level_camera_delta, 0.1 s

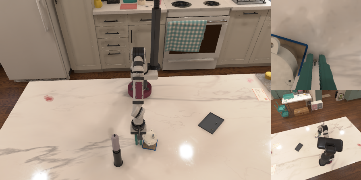R -1 950 679, 0 100 0, -100 0 1, 11. Camera 964, -1 64 77, 100 2 0

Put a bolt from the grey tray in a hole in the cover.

R500505501500500500500
